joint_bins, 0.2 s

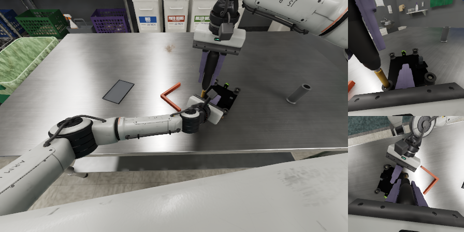R joints 94 39 -82 93 -86 100 -98, 491 -194 163, 0 0 -100, 47 88 0, 34. L joints 59 -3 -94 83 -2 -43 -108, 493 -269 44, 61 -68 -40, -75 -67 0, 0. Torso joints 284. Camera 139 -11 481, 55 -9 -83, -17 -99 0

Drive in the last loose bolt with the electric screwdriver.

128 128 128 128 128 128 128 49 128 128 128 128 128 128 128 0 128
